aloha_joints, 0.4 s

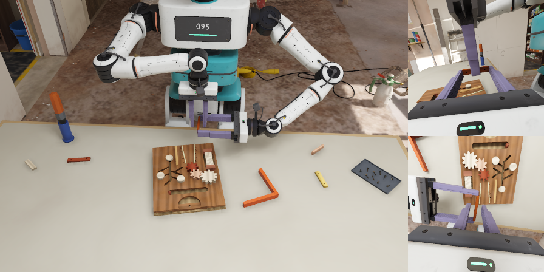R joints 81 14 -82 108 -96 98 92, 360 -2 158, 0 0 -100, 0 -100 0, 34. L joints 41 54 -80 103 -9 41 -124, 360 9 147, 0 -100 0, -100 0 -1, 79. Torso joints 354. Base. Camera 1364 76 975, -75 -4 -66, -6 100 0
[0.717, 0.936, -1.392, 1.796, -0.163, 0.723, -2.162, 0.62, 1.418, 0.252, -1.426, 1.879, -1.679, 1.714, 1.606, 0.26, 0.354, 0.000, 0.000, 0.000]

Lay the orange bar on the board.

[0.717, 0.936, -1.392, 1.796, -0.164, 0.722, -2.162, 0.59, 1.445, 0.270, -1.395, 1.894, -1.639, 1.742, 1.604, 0.26, 0.354, 0.000, 0.000, 0.000]
